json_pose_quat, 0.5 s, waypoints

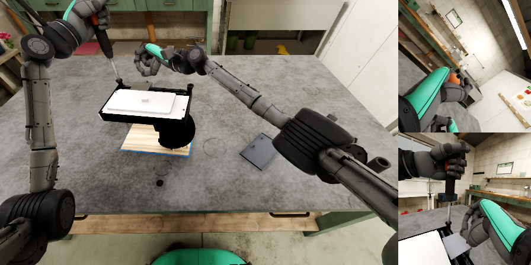R 651 192 238, 0 77 -64, 73 44 52, 0, tips 18 42 106, 19 53 107, 6 45 65, -10 43 58, -22 41 52. L 670 204 412, 46 -89 9, -88 -46 -11, 0, tips 36 -63 103, 20 -36 70, 5 -35 69, -9 -32 64, -22 -32 59. Base. Camera 137 -1 530, 64 -1 -77, -1 -100 0
{"right": {"position": [0.651, 0.192, 0.238], "rotation": [0.168, -0.361, -0.831, -0.389], "gripper": 0.000, "thumb": [0.018, 0.042, 0.106], "index": [0.019, 0.053, 0.107], "middle": [0.006, 0.045, 0.065], "ring": [-0.010, 0.043, 0.058], "little": [-0.022, 0.041, 0.052]}, "left": {"position": [0.670, 0.204, 0.412], "rotation": [0.349, 0.556, -0.382, 0.650], "gripper": 0.000, "thumb": [0.036, -0.063, 0.103], "index": [0.020, -0.036, 0.070], "middle": [0.005, -0.035, 0.069], "ring": [-0.009, -0.032, 0.064], "little": [-0.022, -0.032, 0.059]}, "base": [0.000, 0.000, 0.000]}

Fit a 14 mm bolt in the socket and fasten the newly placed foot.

{"right": {"position": [0.650, 0.192, 0.238], "thumb": [0.018, 0.045, 0.104], "index": [0.020, 0.050, 0.106], "ring": [-0.011, 0.042, 0.057], "little": [-0.021, 0.041, 0.052]}, "left": {"position": [0.669, 0.204, 0.411], "rotation": [0.348, 0.558, -0.384, 0.649], "thumb": [0.034, -0.065, 0.102], "index": [0.022, -0.045, 0.056], "middle": [0.005, -0.045, 0.060], "ring": [-0.010, -0.044, 0.054], "little": [-0.022, -0.040, 0.049]}}
